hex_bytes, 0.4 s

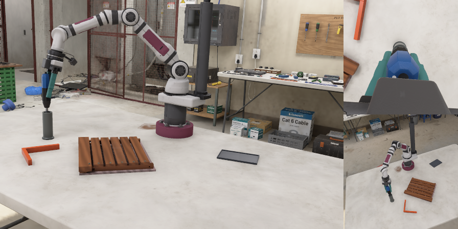R -485 283 1412, -20 96 -17, -65 0 76, 31. Camera 468, 1 24 97, 100 -5 0

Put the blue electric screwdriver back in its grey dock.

7AF7F8919800800800BCC
